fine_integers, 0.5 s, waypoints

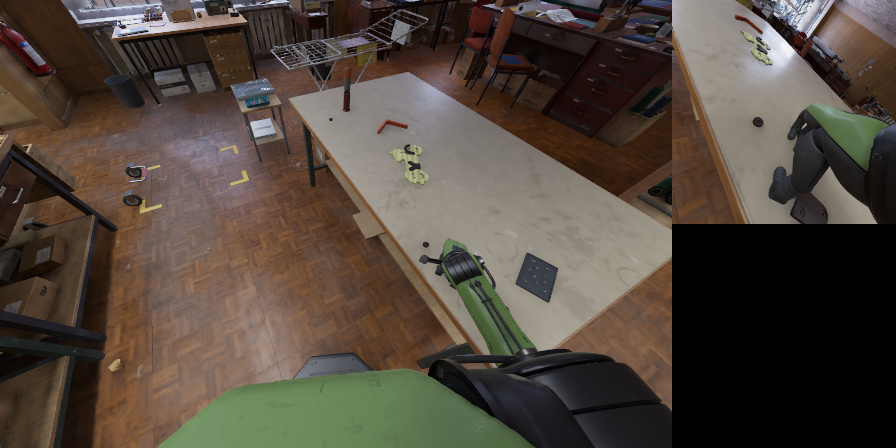R 429 -381 799, 7 -8 -99, 82 -56 11, 30, tips 16 16 107, 16 78 108, 6 43 74, -10 40 66. Base. Head -5 54. Camera 123 -7 1467, 59 -5 -81, -9 -100 0
42869,-38123,79899,26871,14125,426,3003,1612,1574,10735,1597,7824,10774,642,4329,7389,-1001,3973,6579,0,0,0,-861,9407

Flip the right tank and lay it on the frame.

44328,-36600,80032,26640,14696,367,2980,1605,1556,10740,1593,7831,10771,646,4281,7373,-1001,3981,6539,7,0,-2293,-866,9401
